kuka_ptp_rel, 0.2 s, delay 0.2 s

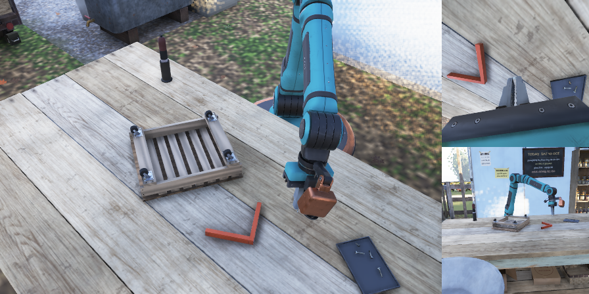R joints -39 13 96 -7 61 -10, 666 451 92, 20 2 -98, -77 62 -15, 6. Base. Camera 1261 757 889, -52 -52 -68, -69 72 -1

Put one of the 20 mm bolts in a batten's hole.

PTP_REL {A1 2.24, A2 0.38, A3 -0.63, A4 -1.54, A5 7.54, A6 -4.28}
GRIP(3.5)
